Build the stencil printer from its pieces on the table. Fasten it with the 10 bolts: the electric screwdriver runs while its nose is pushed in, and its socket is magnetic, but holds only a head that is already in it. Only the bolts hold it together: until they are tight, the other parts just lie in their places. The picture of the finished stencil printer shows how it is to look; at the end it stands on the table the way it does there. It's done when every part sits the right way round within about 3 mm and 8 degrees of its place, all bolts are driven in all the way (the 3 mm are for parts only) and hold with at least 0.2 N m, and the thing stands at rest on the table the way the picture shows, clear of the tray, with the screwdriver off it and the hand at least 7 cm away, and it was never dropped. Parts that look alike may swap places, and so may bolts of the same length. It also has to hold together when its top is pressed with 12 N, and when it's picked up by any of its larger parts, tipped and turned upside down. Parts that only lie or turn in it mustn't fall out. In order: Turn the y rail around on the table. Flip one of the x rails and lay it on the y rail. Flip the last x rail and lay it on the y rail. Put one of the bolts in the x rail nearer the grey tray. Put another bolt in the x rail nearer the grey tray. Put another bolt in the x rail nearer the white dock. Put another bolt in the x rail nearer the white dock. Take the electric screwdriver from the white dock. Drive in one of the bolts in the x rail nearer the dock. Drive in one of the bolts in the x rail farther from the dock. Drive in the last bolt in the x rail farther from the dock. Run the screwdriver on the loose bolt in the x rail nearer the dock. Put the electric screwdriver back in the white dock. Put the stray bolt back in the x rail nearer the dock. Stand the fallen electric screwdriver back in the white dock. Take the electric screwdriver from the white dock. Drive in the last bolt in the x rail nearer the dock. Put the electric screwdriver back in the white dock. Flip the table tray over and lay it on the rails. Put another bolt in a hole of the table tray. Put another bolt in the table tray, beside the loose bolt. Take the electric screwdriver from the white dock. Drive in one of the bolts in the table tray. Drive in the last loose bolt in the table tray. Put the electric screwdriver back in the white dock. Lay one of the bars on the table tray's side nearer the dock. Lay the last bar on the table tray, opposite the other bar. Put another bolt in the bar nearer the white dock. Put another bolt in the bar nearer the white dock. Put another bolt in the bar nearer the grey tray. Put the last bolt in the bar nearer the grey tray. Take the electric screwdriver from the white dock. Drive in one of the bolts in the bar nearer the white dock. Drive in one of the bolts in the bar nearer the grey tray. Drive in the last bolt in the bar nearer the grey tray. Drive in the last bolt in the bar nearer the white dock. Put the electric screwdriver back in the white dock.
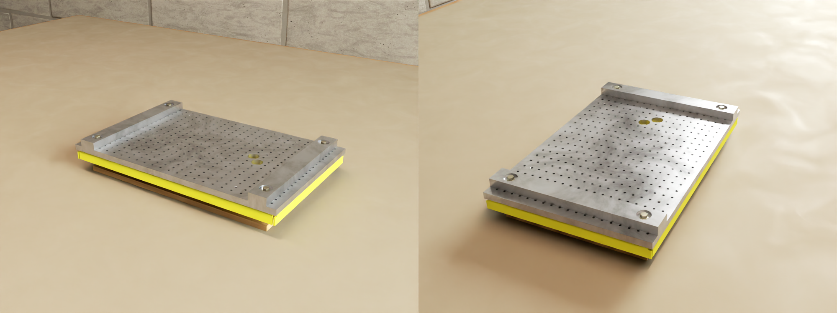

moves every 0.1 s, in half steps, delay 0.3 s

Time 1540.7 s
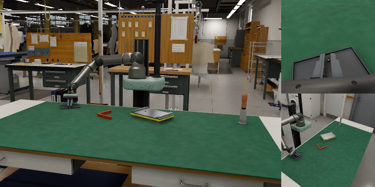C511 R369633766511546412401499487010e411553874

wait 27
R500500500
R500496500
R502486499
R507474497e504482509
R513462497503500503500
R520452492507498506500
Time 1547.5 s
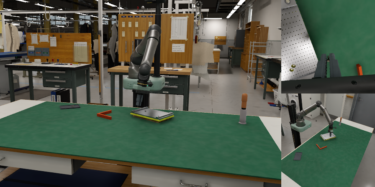C511 R501611693484598490424481438006e528490761

R601500518518492502500
R601500516518492502500
R601500516518494502500
R591506515518494502500
R575512514514494501500
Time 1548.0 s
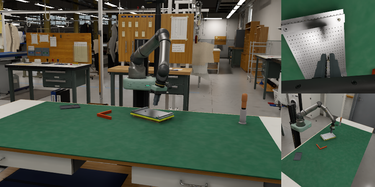C511 R532611698480598507430491429006e543497765

R557520509512496501500
R543526508508498500500
R530530505504498499500
R516528502
R506524501502500500500
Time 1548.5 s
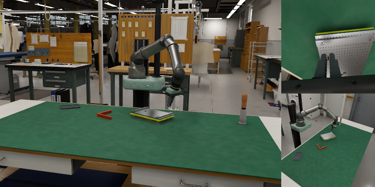C511 R553614702477595520434500425006e552507764

R502516500
R500508500
hold
hold
hold
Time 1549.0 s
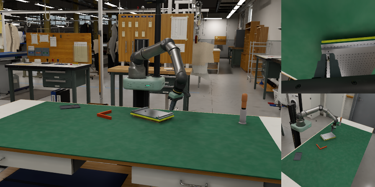C511 R556621703477595522434501425006e554514763

hold
hold
R500502500
hold
R500500500
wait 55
R500502500
R500504500499500498500
R500508498
R500510498499500498500
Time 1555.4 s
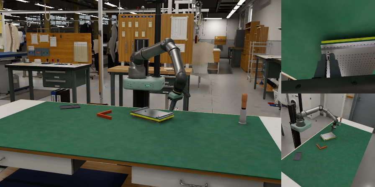C511 R556621703477595522434501425006e553514762

R502512499499500498500
R500508500
R500506500500500498500
R500504500
R500504500
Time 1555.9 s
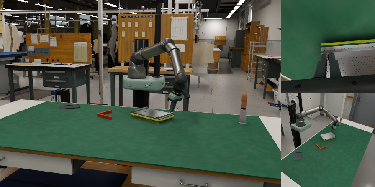C511 R556623702479596520434501425006e553514762

R500504500
hold
hold
hold
hold
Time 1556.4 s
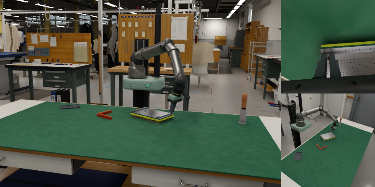C511 R556624702480596521434502425006e553515761

hold
hold
hold
hold
hold
